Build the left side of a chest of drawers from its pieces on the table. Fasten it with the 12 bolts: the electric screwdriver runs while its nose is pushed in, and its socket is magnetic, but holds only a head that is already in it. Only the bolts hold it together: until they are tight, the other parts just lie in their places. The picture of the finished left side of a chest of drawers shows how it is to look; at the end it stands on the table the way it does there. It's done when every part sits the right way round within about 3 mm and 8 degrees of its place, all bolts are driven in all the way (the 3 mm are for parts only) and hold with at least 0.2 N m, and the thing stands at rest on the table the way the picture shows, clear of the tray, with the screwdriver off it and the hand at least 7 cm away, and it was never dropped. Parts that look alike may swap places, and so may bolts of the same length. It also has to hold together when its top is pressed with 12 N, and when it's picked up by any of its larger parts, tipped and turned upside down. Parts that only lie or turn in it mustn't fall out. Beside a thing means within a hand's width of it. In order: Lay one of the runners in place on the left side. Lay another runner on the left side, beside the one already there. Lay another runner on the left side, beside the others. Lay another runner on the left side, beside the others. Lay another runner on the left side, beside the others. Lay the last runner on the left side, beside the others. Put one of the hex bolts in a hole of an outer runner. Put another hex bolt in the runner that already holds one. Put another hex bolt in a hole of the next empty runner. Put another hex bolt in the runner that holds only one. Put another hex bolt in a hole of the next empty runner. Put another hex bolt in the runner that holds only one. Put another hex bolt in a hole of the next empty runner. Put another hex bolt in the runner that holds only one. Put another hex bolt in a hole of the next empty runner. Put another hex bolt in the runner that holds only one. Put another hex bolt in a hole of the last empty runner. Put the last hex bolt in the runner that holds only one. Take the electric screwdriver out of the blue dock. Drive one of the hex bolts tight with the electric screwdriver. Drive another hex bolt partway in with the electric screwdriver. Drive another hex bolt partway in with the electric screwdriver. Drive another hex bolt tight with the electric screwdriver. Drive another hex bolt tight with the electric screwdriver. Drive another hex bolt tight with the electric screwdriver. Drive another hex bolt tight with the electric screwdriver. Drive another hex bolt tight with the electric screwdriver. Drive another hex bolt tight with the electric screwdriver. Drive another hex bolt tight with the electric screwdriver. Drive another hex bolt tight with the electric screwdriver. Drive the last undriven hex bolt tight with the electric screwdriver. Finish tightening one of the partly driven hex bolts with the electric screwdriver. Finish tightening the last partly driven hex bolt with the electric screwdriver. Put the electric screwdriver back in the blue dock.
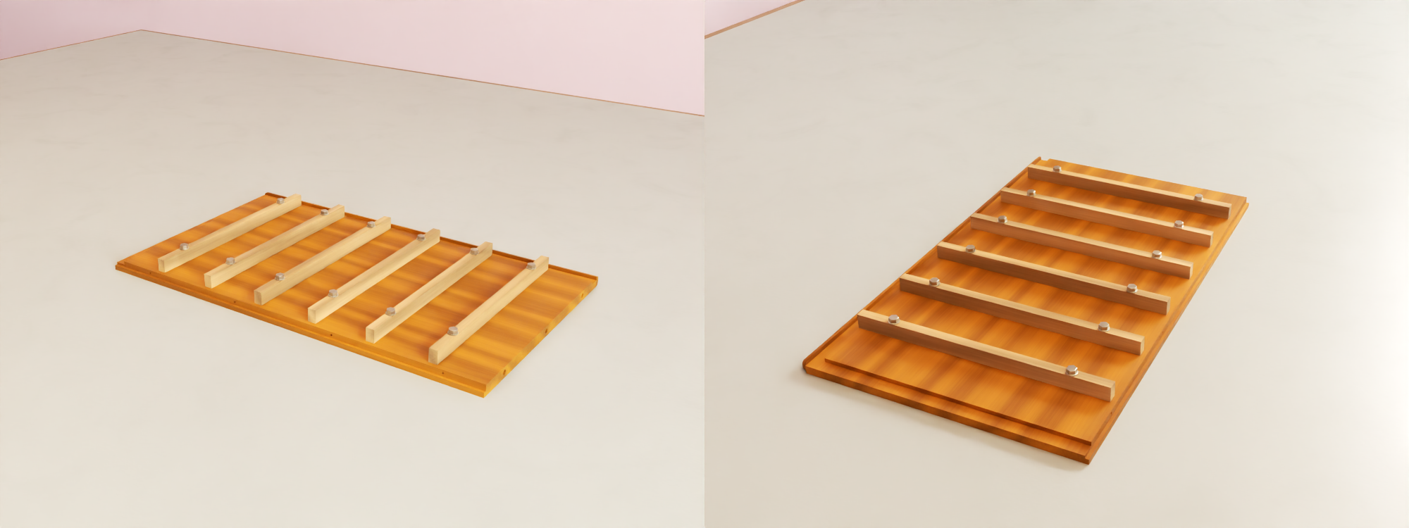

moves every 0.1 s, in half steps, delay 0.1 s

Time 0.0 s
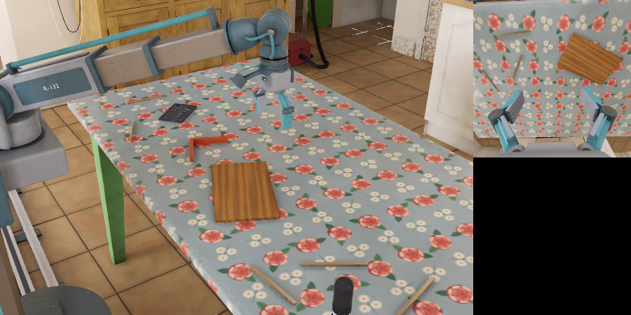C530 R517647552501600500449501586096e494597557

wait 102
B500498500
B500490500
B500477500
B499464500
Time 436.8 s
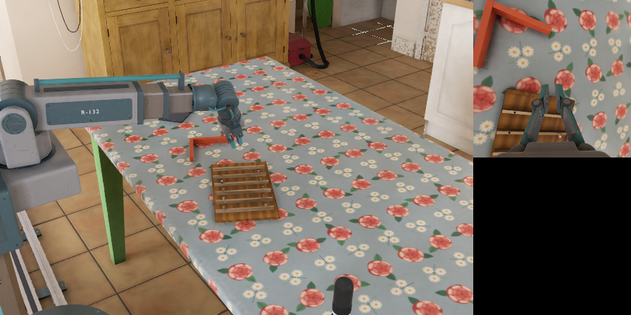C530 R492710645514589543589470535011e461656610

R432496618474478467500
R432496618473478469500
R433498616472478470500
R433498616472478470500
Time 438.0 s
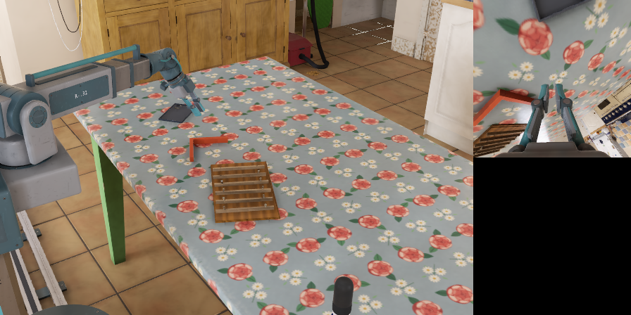C530 R459709703549587509548465581011e419657676

R431504615465482480500
R432508611465482480500
R437508607467484481500
R445512598470484484500
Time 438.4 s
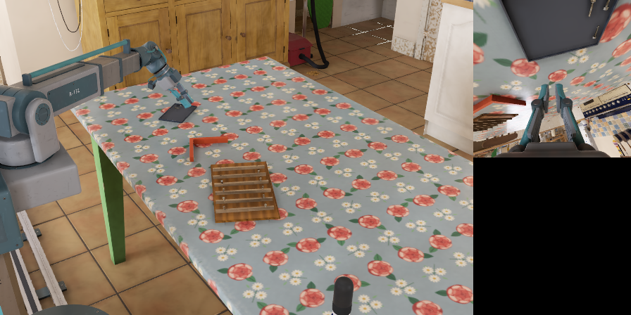C530 R447710723559581497535478591011e406660700

R449516589472486488500
R456522577474488489500
R462528568477490491500
R468534556481492492500
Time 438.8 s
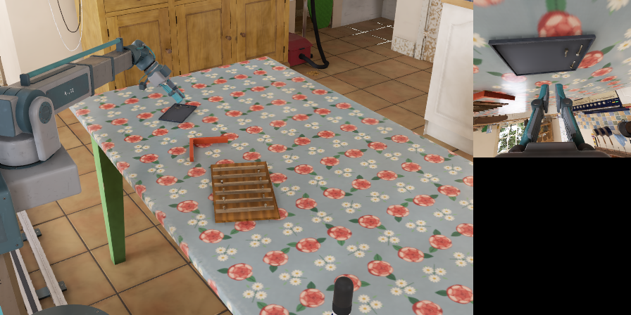C530 R439712738566575489526491596011e395666719

R474538543487494494500
R484542526491496496500
R492542514
R497536508
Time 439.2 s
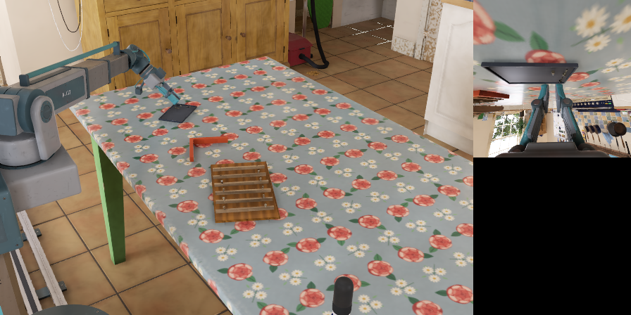C530 R434718746569570485522499598011e390673729

R498528503
hold
hold
R500502500
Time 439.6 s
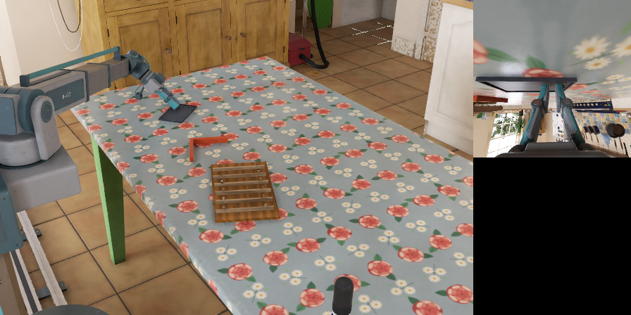C530 R434723747570570485521500598011e389678731

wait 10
R500502500500500500495
hold
hold
hold
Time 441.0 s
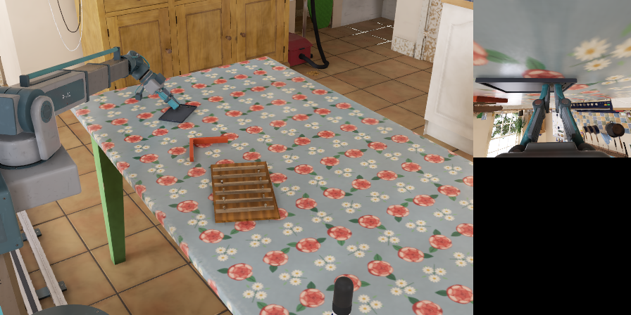C530 R434724747570570485521500598007e389678730

hold
hold
R500502500500500500497
hold
hold
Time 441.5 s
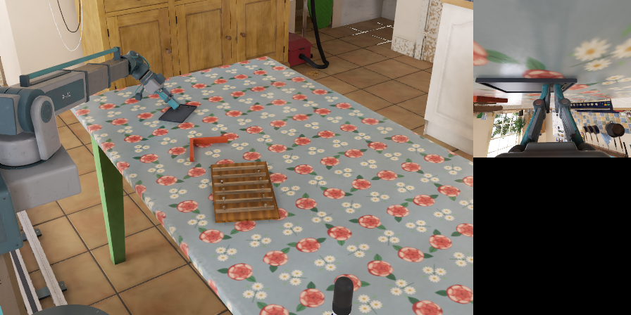C530 R434724747570570485521500598006e389678730

hold
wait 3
R501492498
R500478497
R505460486503502502500
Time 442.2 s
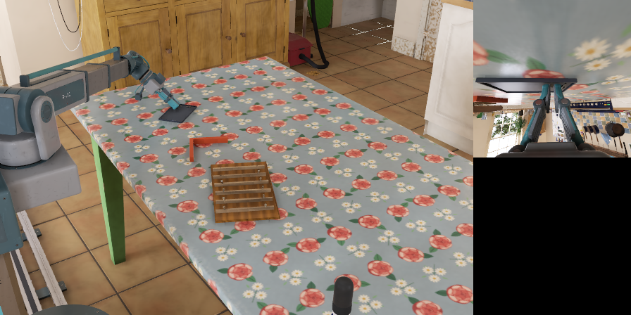C530 R434723747570570485521500598006e389678730

R511448474508504506500
R521446449518508510500
R529450425526512511500
R536460400531514515500
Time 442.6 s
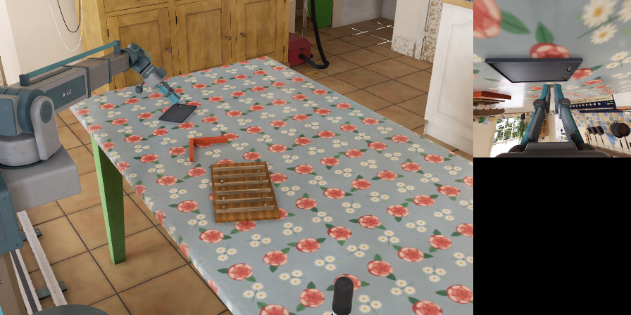C530 R436715742567573487524495597006e391670726

R541470387536516515500
R542480381538518519500
R544486379538520519500
R544490379538520522500
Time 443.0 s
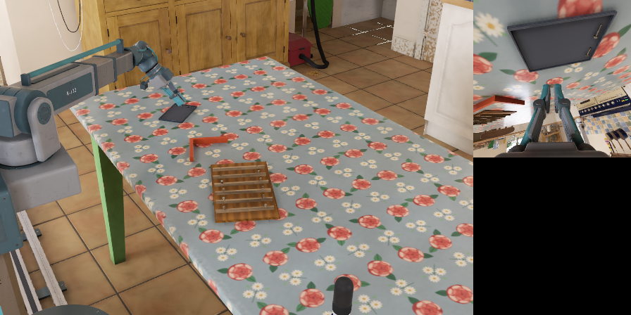C530 R442710723559581497534478591006e400661703

R543492376538520522500
R541494375535520523500
R540496374535522523500
R540496377534522524500
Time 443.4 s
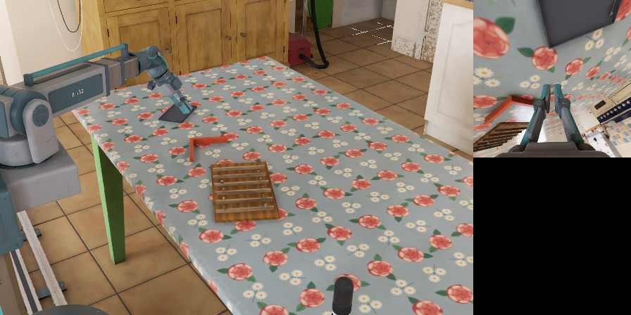C530 R450709702548587509548465581006e410657677

R541494380533522526500
R542494381533522526500
R544494382532522527500
R544494379529522528500
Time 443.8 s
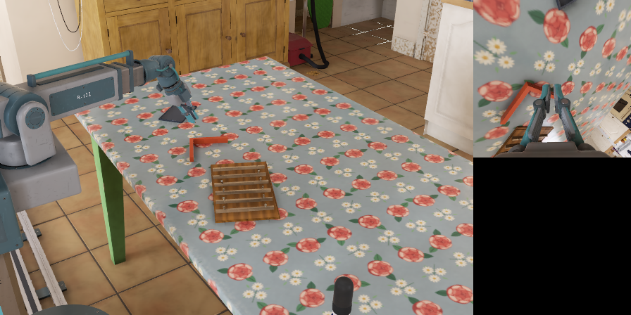C530 R456708682537591521563459566006e419654652

R544494379529522528500
R543494376528524530500
R543494376528524530500
R545496377527522531500
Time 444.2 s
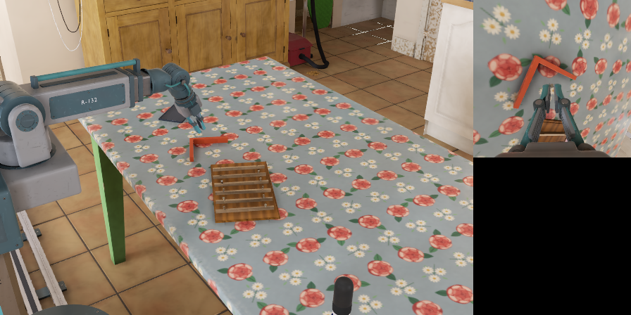C530 R464707662525591533578461550006e429653629

R545498377526522533500
R545498380526522533500
R546500383525522534500
R543502386523520533500
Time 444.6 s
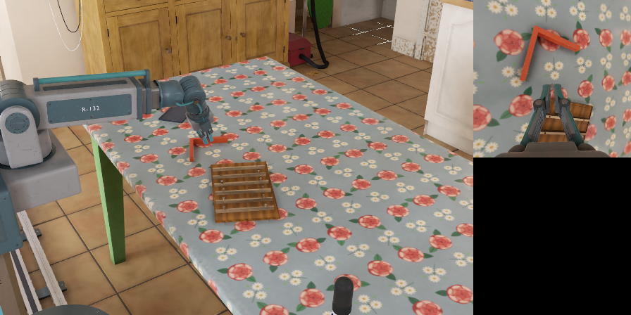C530 R471707641512589545589470534006e440654608

R540506391521520532500
R535510398518518530500
R531514407516516529500
R528522419513512526500
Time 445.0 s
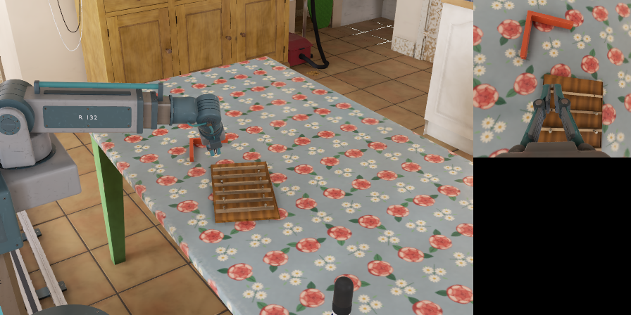C530 R478708623502584555597484520006e451657588

R522530430511510522500
R517536448507508515500
R512540469503504510500
R505538486
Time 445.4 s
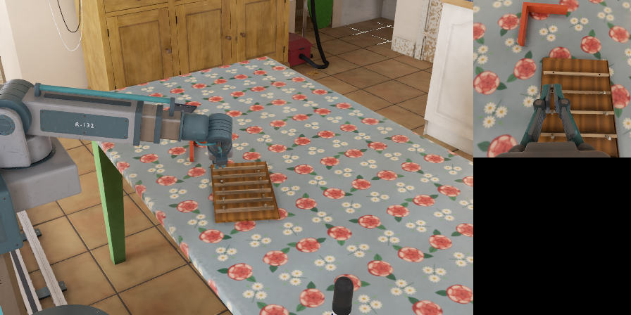C530 R481713612496580560599495514006e459662576

R503534495
R501524498
hold
hold
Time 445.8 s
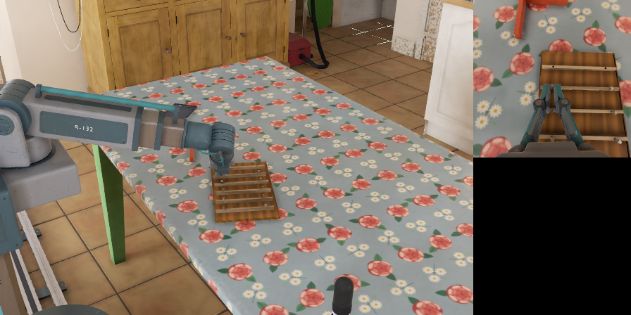C530 R482718611494580560599496514006e460667574

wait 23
R500502500
hold
hold
R500502500
hold
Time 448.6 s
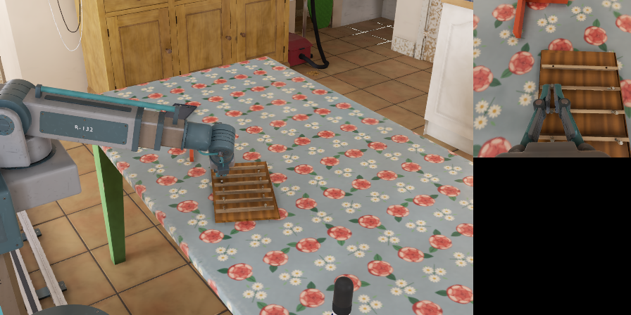C530 R482719611494580560599496514006e461668575

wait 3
R500504500
R500506500
R500506500
hold
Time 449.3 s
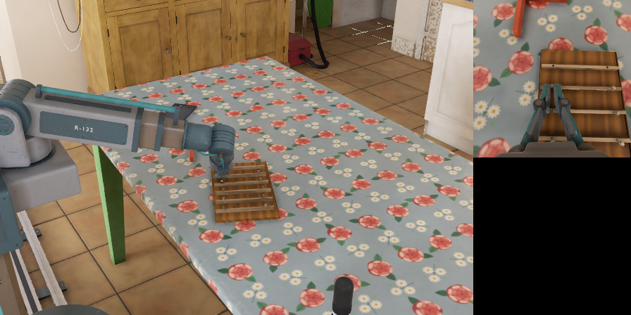C530 R482720611494580560599496514006e461668575

R500502500
hold
hold
hold
hold
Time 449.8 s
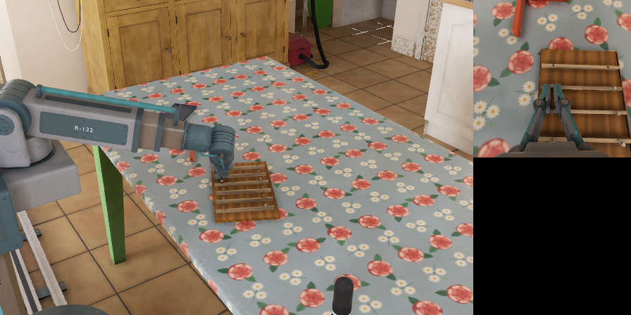C530 R482720611494580560599496514006e461669575

R500504500502500501500
R500508500
R500510500
R500510500
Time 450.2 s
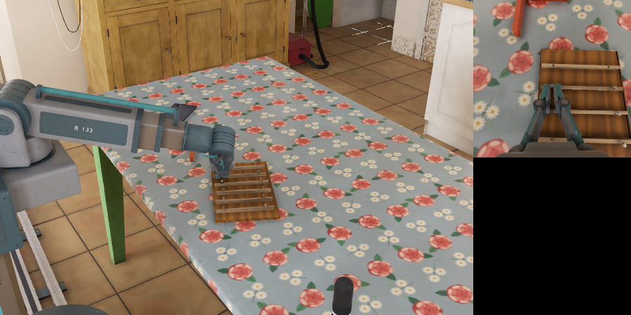C530 R482721611494579561599497514006e461669574

hold
hold
hold
hold
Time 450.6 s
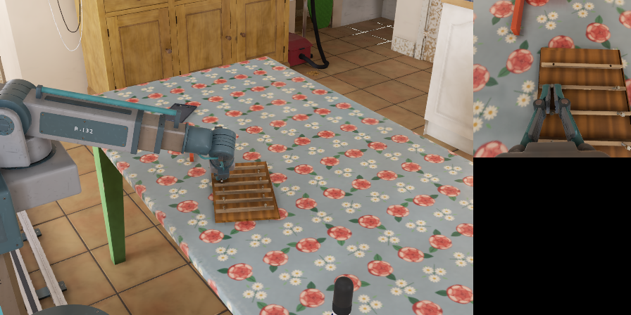C530 R482722611494579561599497514006e461670574

hold
hold
R500500500500500500505
hold
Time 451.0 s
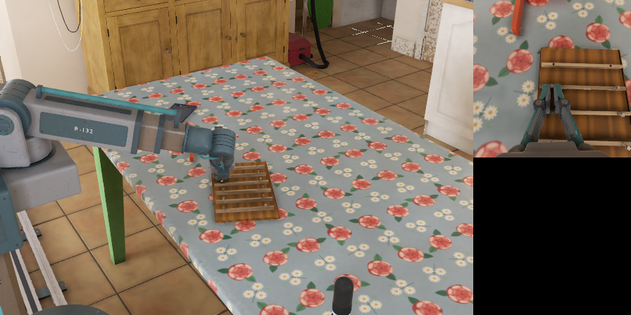C530 R482722611494579561599497514006e461670574

hold
hold
hold
hold
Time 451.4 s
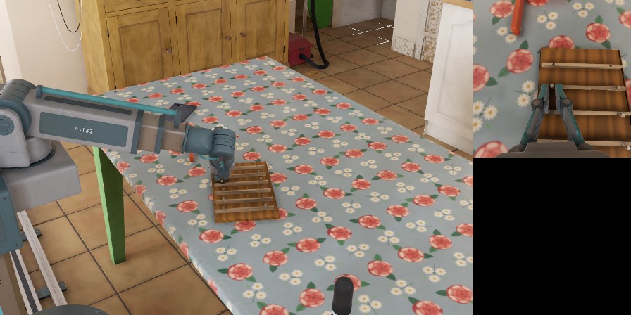C530 R482722611494579561599497514011e461670574

hold
hold
hold
hold
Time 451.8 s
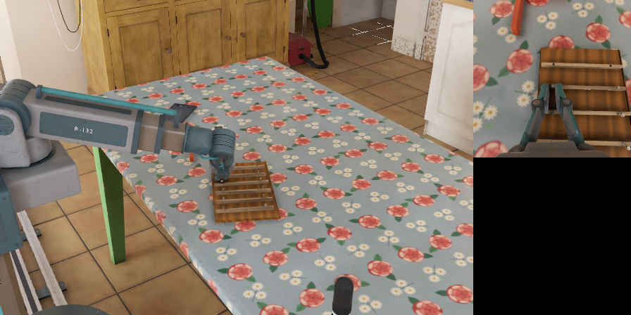C530 R482722611494579561599497514011e461670574

hold
hold
hold
hold
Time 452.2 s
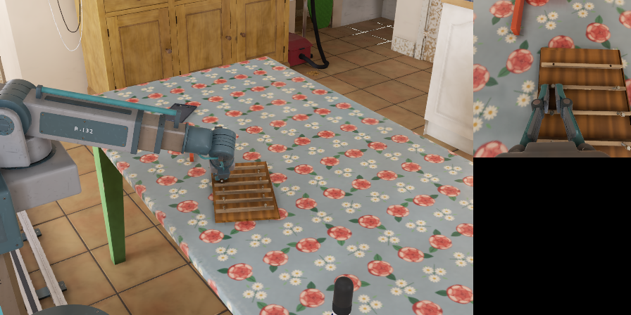C530 R482722611494579561599497514011e461670574

hold
hold
hold
hold
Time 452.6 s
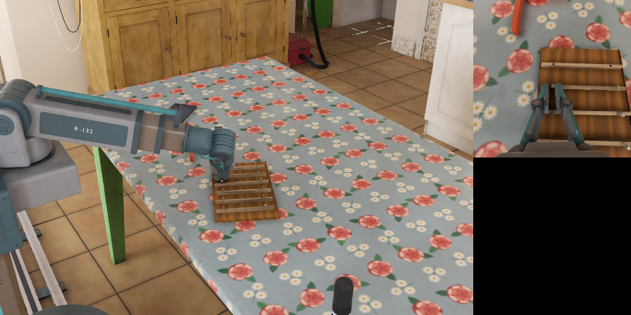C530 R482722611494579561599497514011e461670574

hold
hold
hold
hold
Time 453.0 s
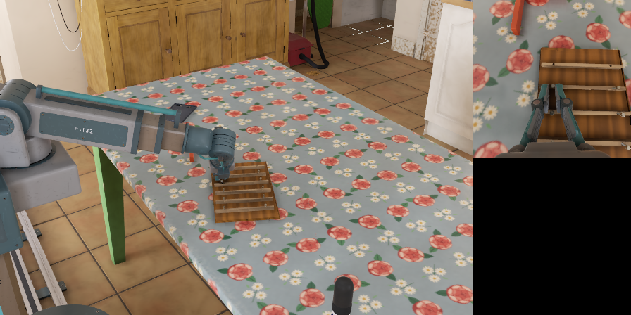C530 R482722611494579561599497514011e461670574

hold
hold
hold
hold
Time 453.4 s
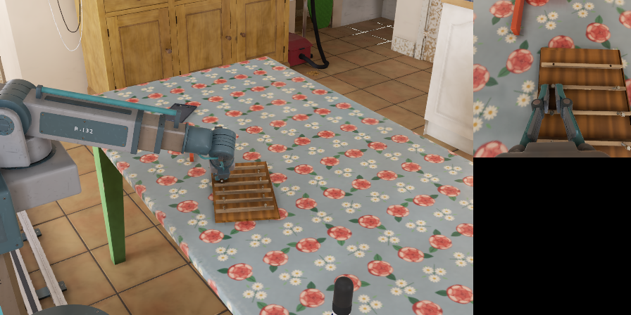C530 R482722611494579561599497514011e461670574

hold
hold
hold
hold
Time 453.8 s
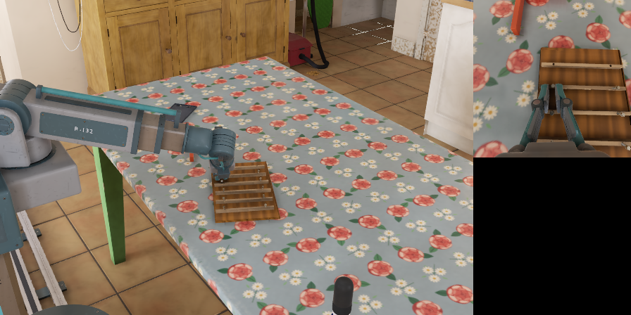C530 R482722611494579561599497514011e461670574

hold
hold
hold
hold
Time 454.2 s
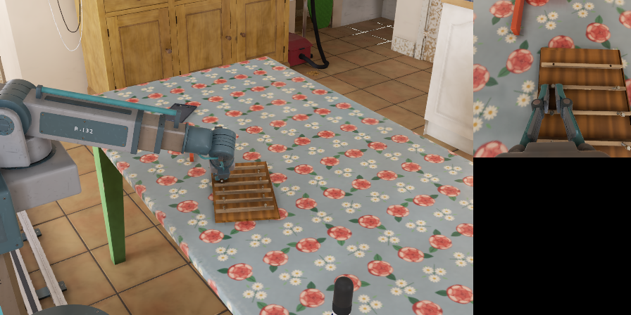C530 R482722611494579561599497514011e461670574

hold
hold
hold
hold
